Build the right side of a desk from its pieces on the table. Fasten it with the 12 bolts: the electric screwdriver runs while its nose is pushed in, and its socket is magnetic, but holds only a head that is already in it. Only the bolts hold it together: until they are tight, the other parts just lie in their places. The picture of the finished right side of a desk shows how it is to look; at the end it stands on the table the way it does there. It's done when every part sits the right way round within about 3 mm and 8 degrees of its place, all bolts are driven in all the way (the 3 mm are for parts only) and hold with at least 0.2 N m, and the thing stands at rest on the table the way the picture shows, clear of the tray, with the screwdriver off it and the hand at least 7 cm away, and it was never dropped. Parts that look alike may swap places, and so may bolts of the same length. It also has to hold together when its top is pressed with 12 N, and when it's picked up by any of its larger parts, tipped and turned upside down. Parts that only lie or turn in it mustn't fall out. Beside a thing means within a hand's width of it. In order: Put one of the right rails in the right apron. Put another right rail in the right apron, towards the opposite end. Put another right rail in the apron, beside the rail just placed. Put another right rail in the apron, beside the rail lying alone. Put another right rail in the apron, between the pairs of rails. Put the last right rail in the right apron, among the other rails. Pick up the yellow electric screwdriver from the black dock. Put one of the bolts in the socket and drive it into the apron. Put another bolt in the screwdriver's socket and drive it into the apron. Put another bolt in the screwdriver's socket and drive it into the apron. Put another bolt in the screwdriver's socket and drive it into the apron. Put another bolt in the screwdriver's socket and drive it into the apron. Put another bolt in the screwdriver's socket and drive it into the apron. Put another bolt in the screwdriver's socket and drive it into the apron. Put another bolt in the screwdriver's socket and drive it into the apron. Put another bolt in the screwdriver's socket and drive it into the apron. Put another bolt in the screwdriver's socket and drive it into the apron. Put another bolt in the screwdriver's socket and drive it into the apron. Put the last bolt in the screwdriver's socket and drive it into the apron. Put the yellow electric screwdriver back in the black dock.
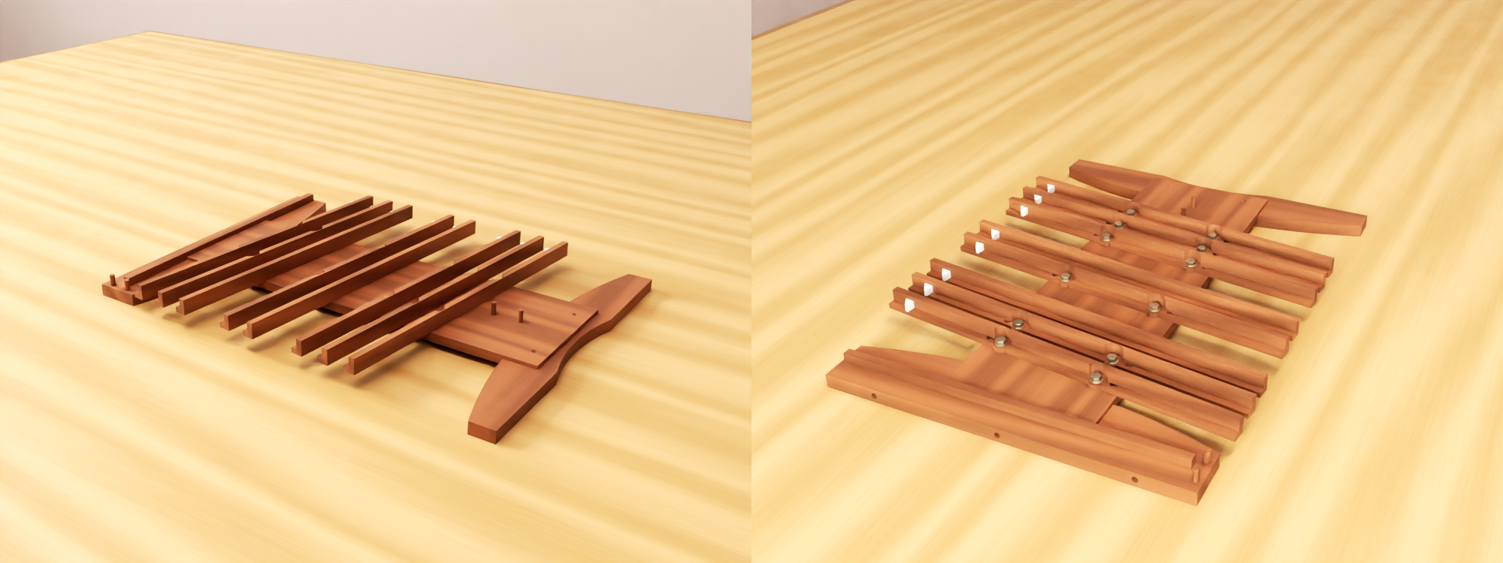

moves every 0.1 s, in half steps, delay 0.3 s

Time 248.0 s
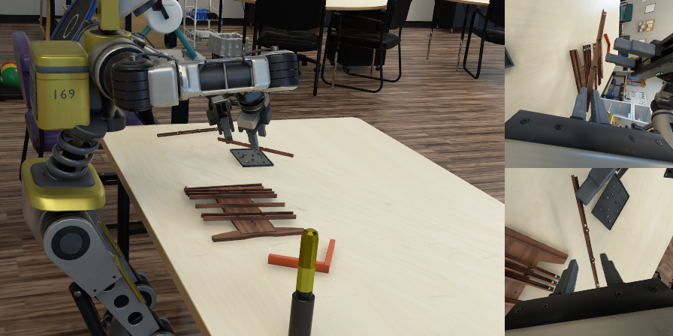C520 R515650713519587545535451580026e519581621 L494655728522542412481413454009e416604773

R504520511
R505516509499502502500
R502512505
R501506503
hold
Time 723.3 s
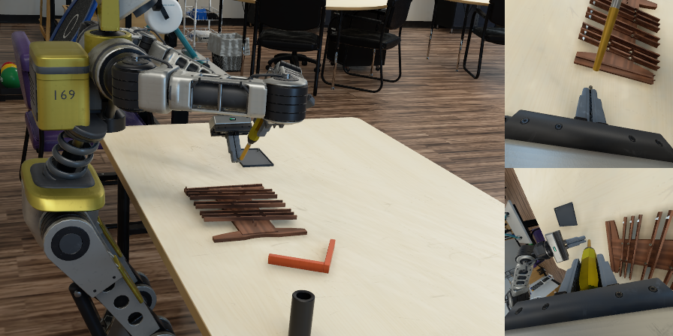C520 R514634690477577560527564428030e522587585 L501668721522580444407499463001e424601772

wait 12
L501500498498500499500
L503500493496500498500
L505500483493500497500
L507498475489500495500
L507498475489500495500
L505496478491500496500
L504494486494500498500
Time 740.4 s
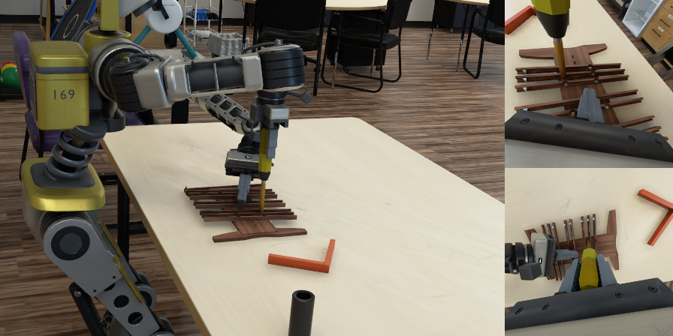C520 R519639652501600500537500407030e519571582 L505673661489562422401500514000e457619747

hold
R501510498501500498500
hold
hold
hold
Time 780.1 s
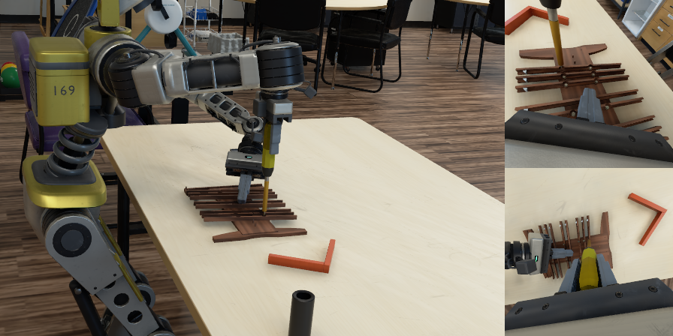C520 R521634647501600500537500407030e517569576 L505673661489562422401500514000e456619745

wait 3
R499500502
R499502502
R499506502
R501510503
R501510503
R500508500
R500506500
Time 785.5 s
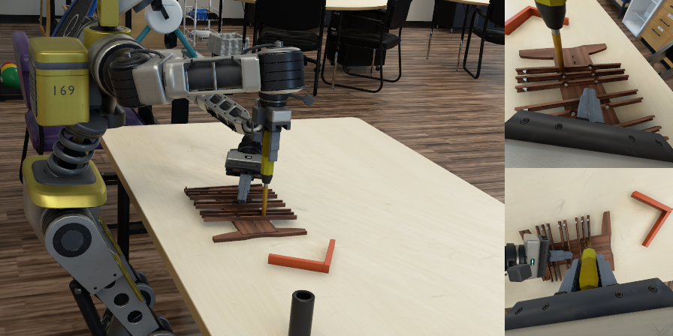C520 R520639648501600500537499407030e518571578 L505673661489562422401500514000e456619745

R500510500
R500510500
hold
hold
R500510500
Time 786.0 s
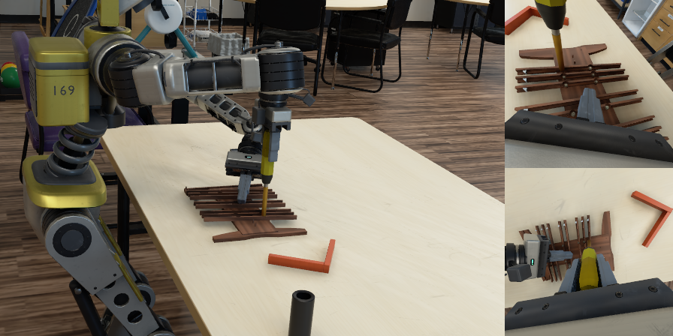C520 R520639648501600500537499407030e518571577 L505673661489562422401500514000e456619745

hold
hold
hold
hold
hold
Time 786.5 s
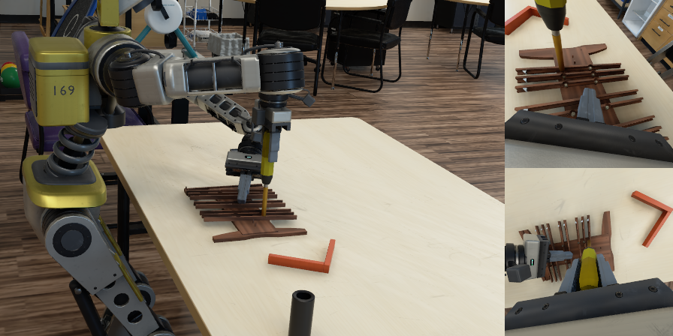C520 R520639648501600500537499407030e518571577 L505673661489562422401500514000e456619745

R500510500
hold
hold
hold
hold
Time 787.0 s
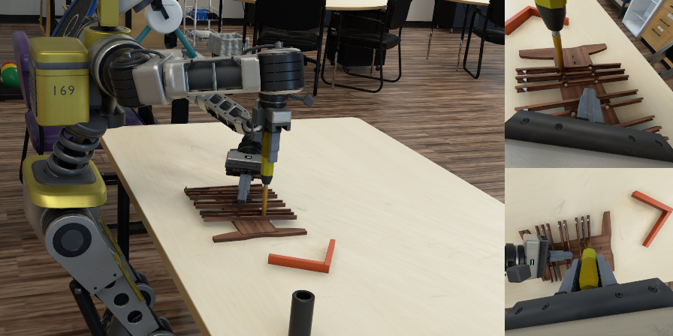C520 R520640648501600500537499407030e518571577 L505673661489562422401500514000e456619745

hold
hold
hold
hold
hold
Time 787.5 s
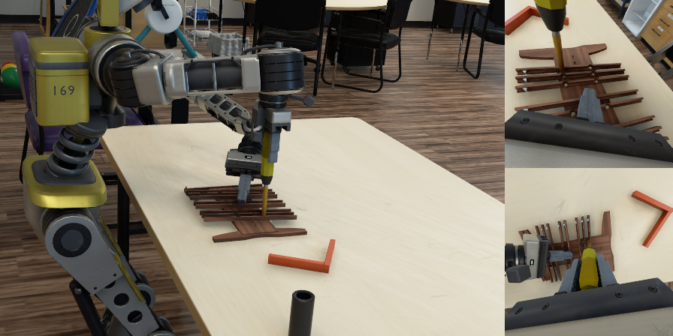C520 R520640648501600500537499407030e518571578 L505673661489562422401500514000e456619745

R498510499
hold
hold
hold
hold
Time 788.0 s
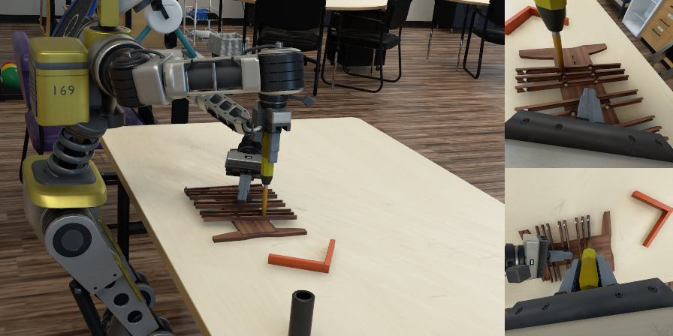C520 R520640648501600500537499407030e518571577 L505673661489562422401500514000e456619745

hold
hold
hold
R500510500
hold
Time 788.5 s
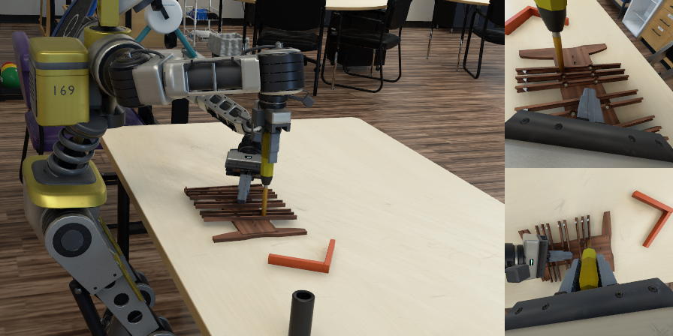C520 R520640648502600500538499408030e518571577 L505673661489562422401500514000e456619745

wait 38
R500508500
R500506500
R500500500
R501490498
R499480497
R500468496
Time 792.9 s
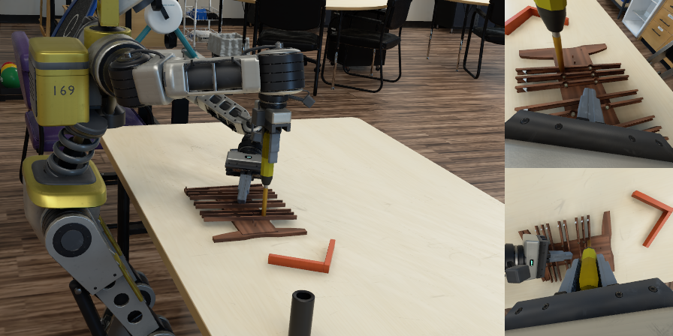C520 R520640648501600500537499407030e518571577 L505673661489562422401500514000e456619745

R500458489e490476487
R501460472499500497500 L500498500
R499466452498500495500 L499490502
R496472429499500493500 L498472506
R495476411499500491500 L494456515500500500540
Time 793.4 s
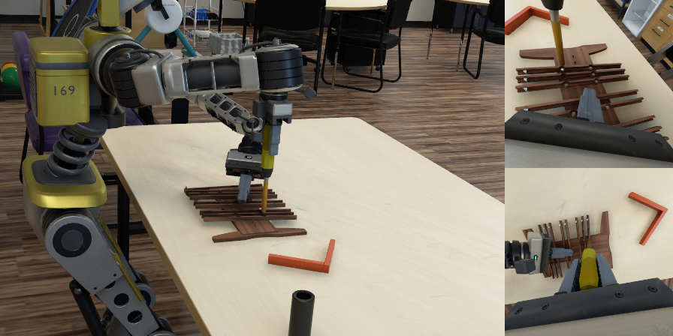C520 R520634647501600500537500407030e517568575 L505673661489562422401500514000e456619745

R496478403499500491500 L487442531500500500540
R497480401498500490500 L480434546499500502540
R497484401498500490500 L477428560500500500526
R497486401498500490500 L474430565
R498486399498500490500 L476436561
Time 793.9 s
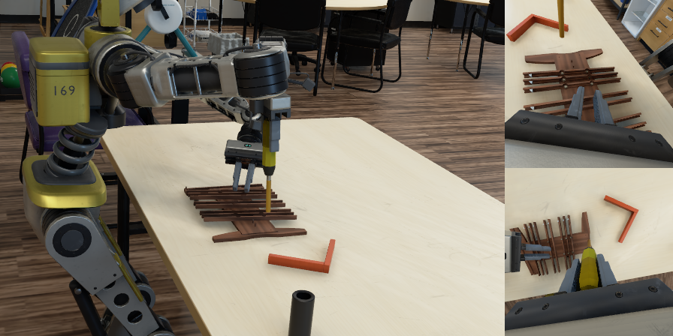C520 R520626627508600500537497407030e507569555 L504665665489562422401500514034e454614750

R498488397498500490500 L483446549
R501486396498500490500 L488464534
R499486395498500490500 L492480518
R498484399498500490500e408566467 L495492507
R498484399498500490500 Le501492503
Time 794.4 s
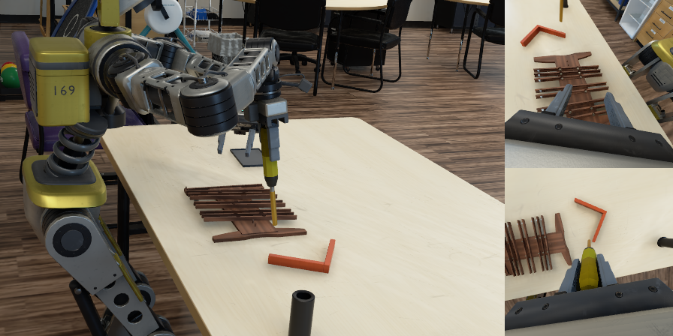C520 R519623603516599499537493407030e485581534 L498648679489562422401500514060e444605763

R498482397499500493500 L500500500
R497482396497500492500e413530491
R494484397498502490500e409510494
R495484400498502490500e410494496
R498482399498500490500e418484499
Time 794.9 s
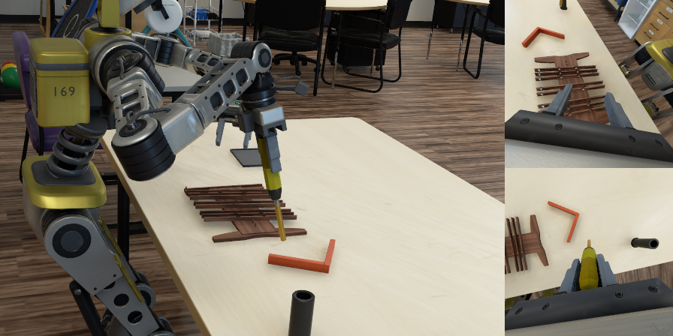C520 R519619573526597499537489408030e461597525 L497644683489562422401500514060e443603764

R500480400498500490500
R498482397498500490500
R500486398498500488500
R500490404498500490500
R500494415497500492500e482510506
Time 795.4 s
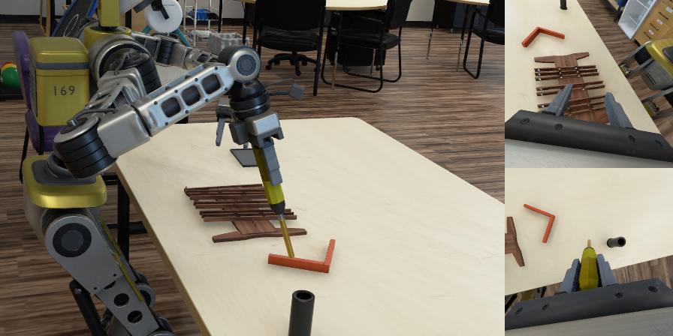C520 R518614546534594498535485408030e439597525 L497644683489562422401500514060e443603764

R501502433498500495500
R504516454500502500500
R512528477501500509500
R521532492502500516500
R530532496503500523500
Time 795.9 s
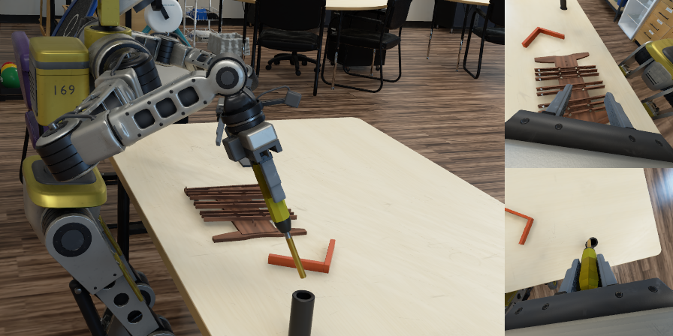C520 R519613522542591497534482408030e432599526 L497644683489562422401500514060e443602764

R535532495503500528500
R537532494503500529500e573478492
R537534496502500527500
R536532498502500525500
R531534498501500522500
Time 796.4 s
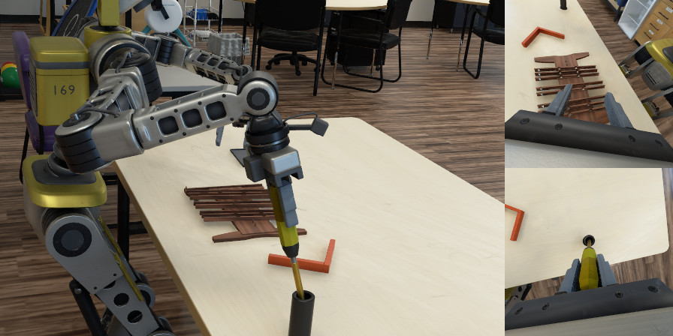C520 R525621518526597500536490407030e442593524 L497644683489562422401500514060e443602764

R522536499502500516500
R514536497501500509500
R505534498500500504500
R500530500
R499524502
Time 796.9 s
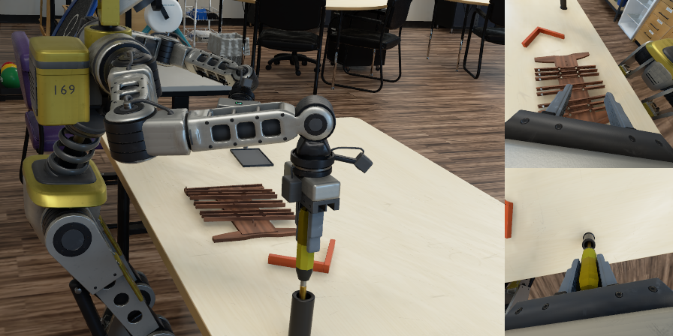C520 R534631517504600502538500407030e460588524 L497644683489562422401500514060e443602764

R499518502
R497514501
R498512499
R498508499
R499506497
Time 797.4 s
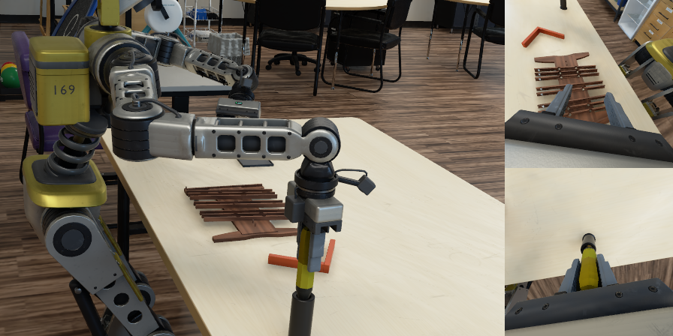C520 R534640517502600502538501407030e461588524 L497644683489562422401500514060e443602764

L500500500
hold
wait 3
R499504497497500501533
hold
hold
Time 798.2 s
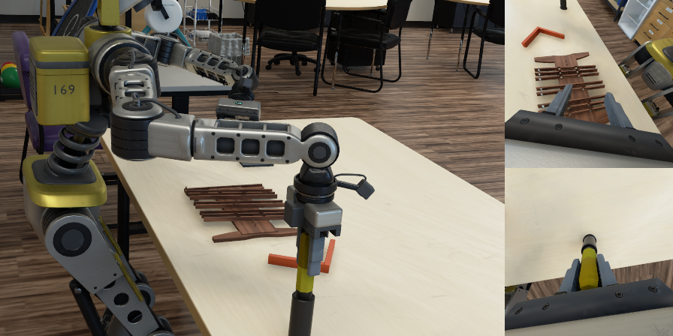C520 R534641518502600503538502407030e461588524 L497644683489562422401500514060e443602764

hold
hold
R500496500
R500490500
R500476500e502508501
R500460500501502498500
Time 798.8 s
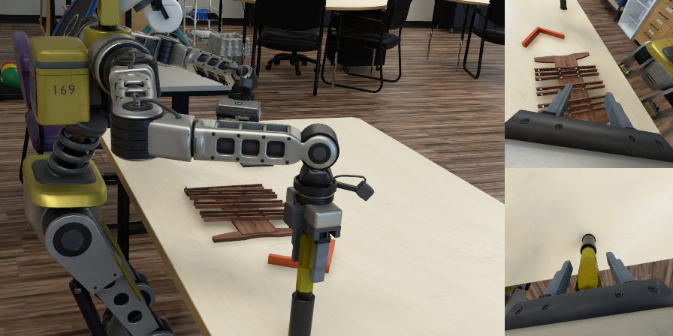C520 R534642517502600502538501407063e461588524 L497644683489562422401500514060e443602764

R501444498499500491500
R503432497498500484500
R506430496498500475500
R508434497497500471500
R507450499496500474500
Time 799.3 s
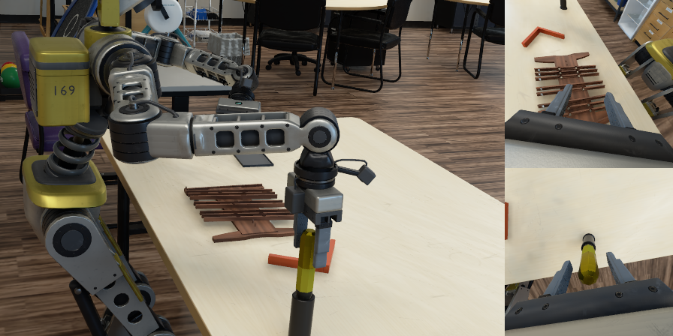C520 R534633517505600501538500407063e460589524 L497644683489562422401500514060e443602764

R506470501497500481500
R504486502
hold
hold
hold
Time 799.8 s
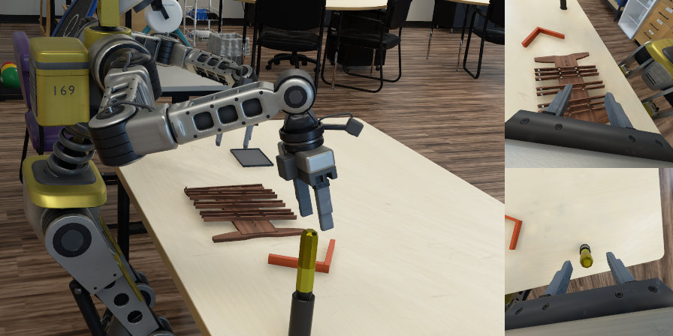C520 R536618517526596499536489407063e453590524 L497644683489562422401500514060e443602764

hold
hold
hold
hold
hold
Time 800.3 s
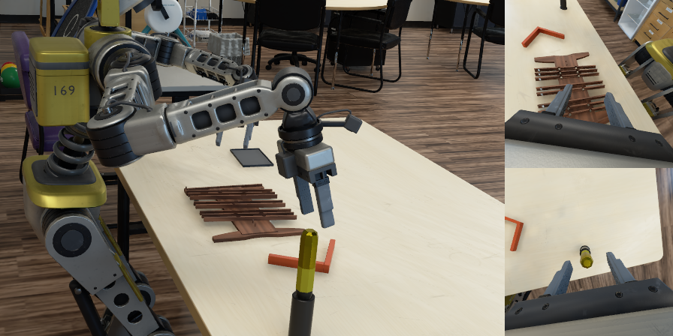C520 R536618517527596499536489407063e453590524 L497644683489562422401500514060e443602764

hold
hold
hold
hold
hold
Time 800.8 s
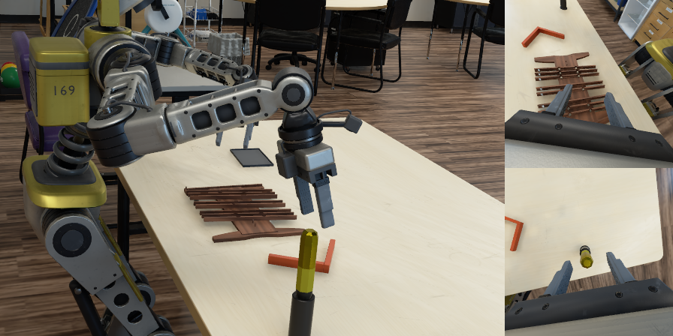C520 R536618517527596499536489407063e453590524 L497644683489562422401500514060e443602764

done
